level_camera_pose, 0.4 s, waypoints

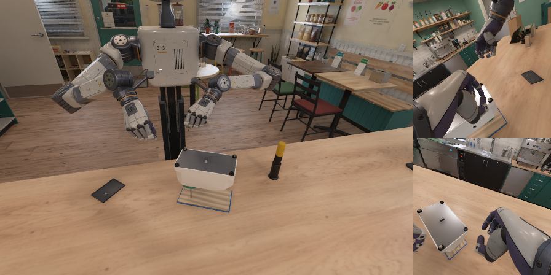R -168 386 590, 41 91 10, 24 0 -97, 6, tips 18 32 106, 18 62 108, 6 43 74, -10 40 66, -21 39 60. L -59 417 697, -34 93 -17, 37 30 88, 0, tips 18 -36 106, 19 -52 108, 7 -45 65, -10 -42 57, -22 -41 52. Base. Camera 687, 1 55 84, 100 -2 0
R458597398541591510524500403006t500500500i500500500m500500500r500500500l500500500 L485604424466593483537530588000t500500500i500500500m500500500r500500500l500500500 B500500500

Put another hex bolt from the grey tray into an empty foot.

R458597398541591510525500403007i500500499 L513609395483598495531511594000t501496499i501503498
